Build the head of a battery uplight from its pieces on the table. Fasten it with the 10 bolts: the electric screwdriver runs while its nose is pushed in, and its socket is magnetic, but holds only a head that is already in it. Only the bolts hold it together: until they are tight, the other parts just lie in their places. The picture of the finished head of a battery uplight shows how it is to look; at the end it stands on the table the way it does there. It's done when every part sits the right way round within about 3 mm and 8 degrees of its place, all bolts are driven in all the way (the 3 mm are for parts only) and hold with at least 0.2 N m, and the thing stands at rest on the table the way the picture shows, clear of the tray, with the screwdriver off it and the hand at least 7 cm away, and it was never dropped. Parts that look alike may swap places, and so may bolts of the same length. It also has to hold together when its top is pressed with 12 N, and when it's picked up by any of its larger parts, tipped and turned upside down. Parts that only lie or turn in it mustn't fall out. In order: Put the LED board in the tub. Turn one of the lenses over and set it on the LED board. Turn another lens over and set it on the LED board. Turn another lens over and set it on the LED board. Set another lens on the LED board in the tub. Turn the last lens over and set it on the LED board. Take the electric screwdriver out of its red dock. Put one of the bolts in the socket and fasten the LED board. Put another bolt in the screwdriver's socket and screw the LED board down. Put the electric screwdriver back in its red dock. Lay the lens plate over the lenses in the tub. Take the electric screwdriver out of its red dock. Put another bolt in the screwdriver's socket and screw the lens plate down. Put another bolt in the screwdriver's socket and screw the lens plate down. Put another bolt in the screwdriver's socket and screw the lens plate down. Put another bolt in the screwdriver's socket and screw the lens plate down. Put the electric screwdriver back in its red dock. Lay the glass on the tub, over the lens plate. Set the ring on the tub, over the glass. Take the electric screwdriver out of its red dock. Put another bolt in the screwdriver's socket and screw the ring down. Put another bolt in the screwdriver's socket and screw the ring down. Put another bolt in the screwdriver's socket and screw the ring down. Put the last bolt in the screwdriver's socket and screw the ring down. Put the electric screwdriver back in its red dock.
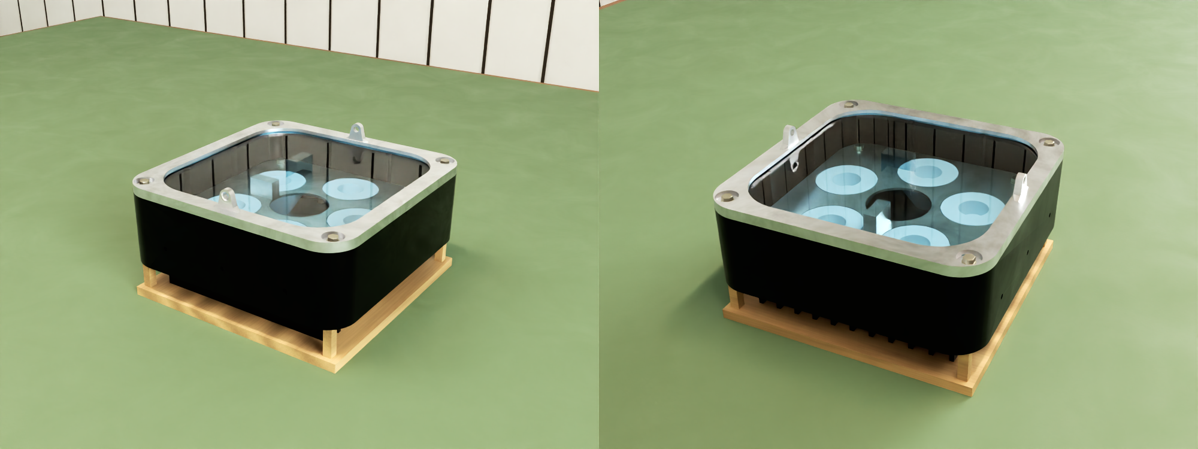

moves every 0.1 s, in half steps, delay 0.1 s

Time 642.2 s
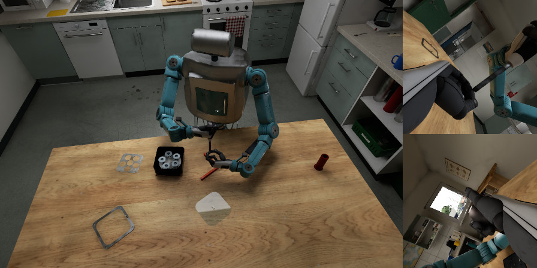C548 R515696447577469556561510422000t567595579i521531570m505532561e439737502 L504746440442483580581503559000t518459606i519447608m507455562e589747475

hold
Li504517486
hold
hold
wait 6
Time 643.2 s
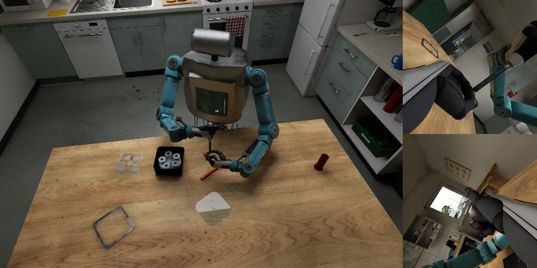C548 R515696447577469556561510422000t567595579i521531570m505532561e439737502 L504746440442483580581503559000t518459606i519447608m507455562e589747475

hold
Lt502487493i503515489
Lt500494497i501507496
Lt500501500i500499500
hold
Lt500502500i500498500
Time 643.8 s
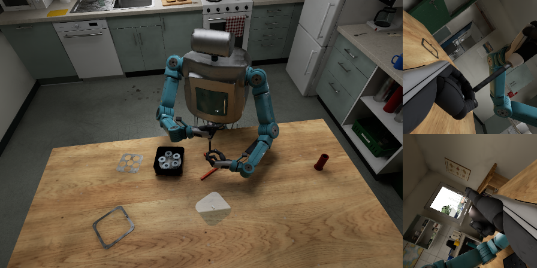C548 R515697447577469556561510422000t567595579i521531570m505532561e439737502 L504746440442483580581503559000t518460606i519446608m507455562e589747475

Lt500503500i500497500
Lt500505500i499495500m500500501
Lt500506500i499494500m500501505
Lm500501506
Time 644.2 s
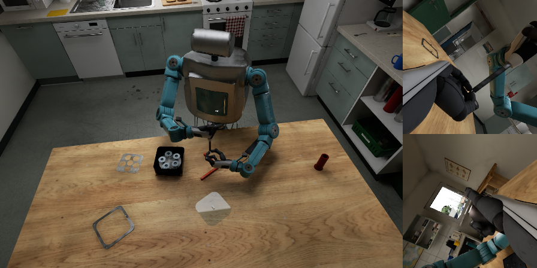C548 R515697447577469556561510422000t567595579i521531570m505532561e439737502 L504746440442483580581503559000t518463606i519442608m507455563e589747475

Lm500500506
Lt500502500i500499500m499500506
Lt500501500m499501505
Lm500501504
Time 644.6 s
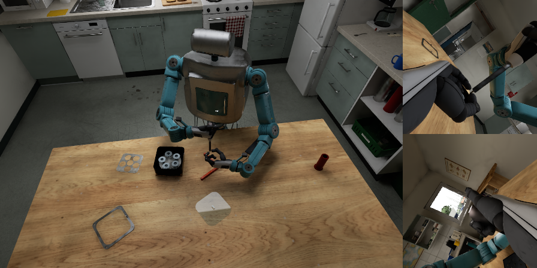C548 R515697447577469556561510422000t567595579i521531570m505532561e439737502 L504746440442483580581503559005t518467606i518439608m506456571e589747475

Lm500500502
L500502502
L500504502m500500501
L500508500
L500512500
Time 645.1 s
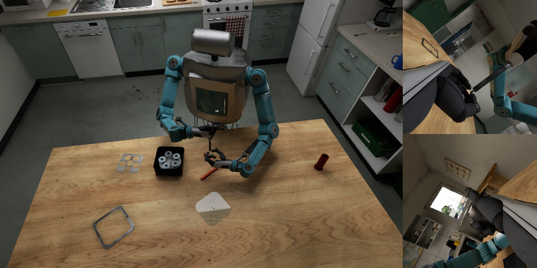C548 R515697447577469556561510422000t567595579i521531570m505532561e439737502 L504746440442483580581503559005t518467606i518438608m506456574e589747475

L500514500
L500514500
L500510500
hold
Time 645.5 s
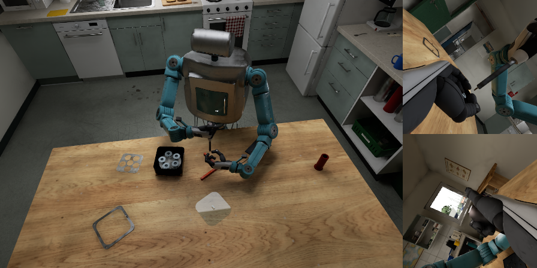C548 R515697447577469556561510422000t567595579i521531570m505532561e439737502 L504749440442483580581503559005t518467606i518438608m506457574e588748475

hold
hold
hold
hold
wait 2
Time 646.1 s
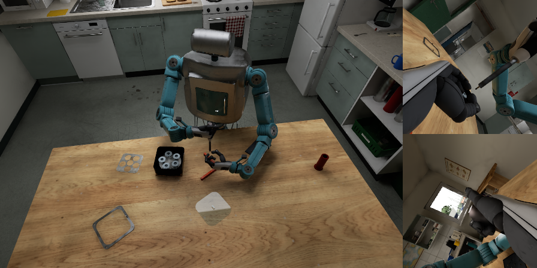C548 R515697447577469556561510422000t567595579i521531570m505532561e439737502 L504749440442483580581503559005t518467606i518438608m506457574e588748475

hold
hold
hold
hold
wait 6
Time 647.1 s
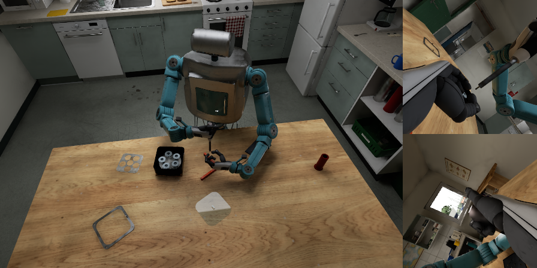C548 R515697447577469556561510422000t567595579i521531570m505532561e439737502 L504749440442483580581503559005t518467606i518438608m506457574e588748475

hold
hold
hold
hold
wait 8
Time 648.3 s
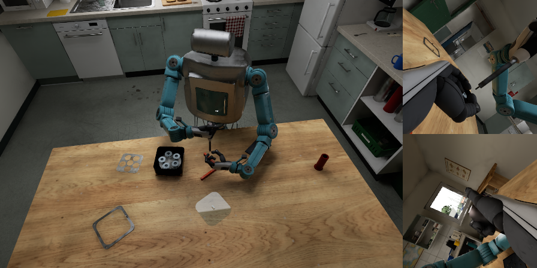C548 R515697447577469556561510422000t567595579i521531570m505532561e439737502 L504749440442483580581503559005t518467606i518438608m506457574e588748475

hold
hold
hold
hold
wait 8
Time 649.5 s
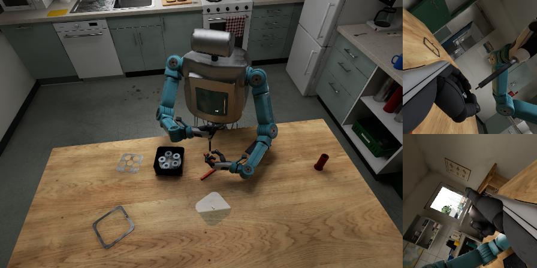C548 R515697447577469556561510422000t567595579i521531570m505532561e439737502 L504749440442483580581503559005t518467606i518438608m506457574e588748475

hold
hold
hold
hold
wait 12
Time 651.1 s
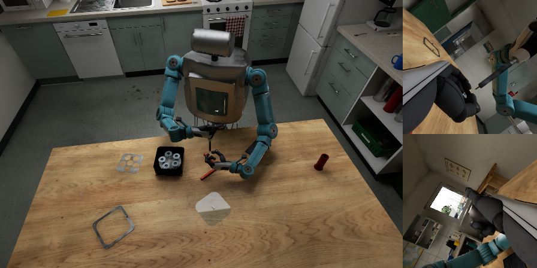C548 R515697447577469556561510422000t567595579i521531570m505532561e439737502 L504749440442483580581503559005t518467606i518438608m506457574e588748475

R500492500 L500502500
R500482502 L500506500
R500470502 L502512500498500500500
R498464501 L504516501496498499500
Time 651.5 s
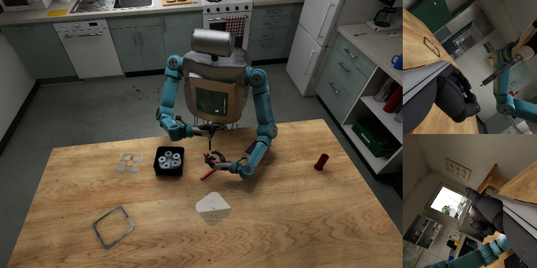C548 R515694447577469556561510422000t567595579i521531570m505532561e439736501 L504750440442483580581503559005t518467606i518438608m506457574e587748475

R486470507498504500500 L514512495488496491500
R465484516498510500500 L527506490478494482500
R441496522500518502500e440518540 L543498484468490473500
R423504528500522502500 L554490481461488467500e583458497
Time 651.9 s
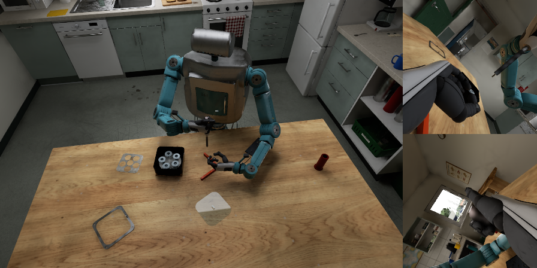C548 R510689449580469552557510419000t567595579i521531570m505532561e435736502 L508753438439498579579503561005t518467606i518438608m506457574e591747475

R414508530498524501500 L557486479458486462500
R410508529498526501500 L556486481459486460500
R410510529498524500500 L554488483459488460500
R410516530500520500500 L552490482461488459500
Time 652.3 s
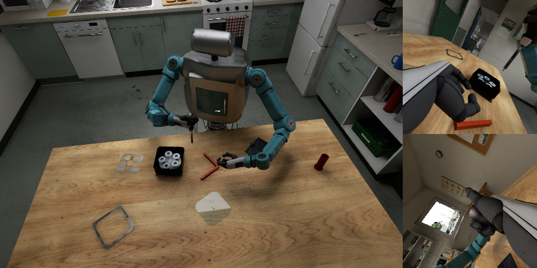C548 R491691455589470536540510409000t567595579i521530570m505532561e420740517 L520752433436540566573503568005t518467606i518438608m506457574e609736475

R416530528500514502500 L552490482461488457500
R426546522498508501500 L552488482461488457500
R433560518498504500500 L550490482461488457500
R438568515 L550492482464488456500
